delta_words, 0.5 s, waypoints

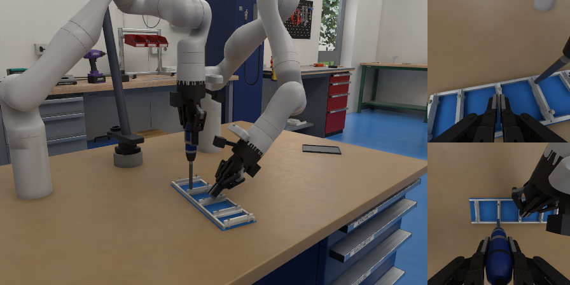R -58 233 926, 0 100 0, 47 0 -88, 31. L 11 362 869, -64 74 -21, -31 0 95, 4. Camera 408, 0 26 96, 100 -1 0

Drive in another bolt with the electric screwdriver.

R up 14 away 1 cw 1 close 30 L down 5 open 3
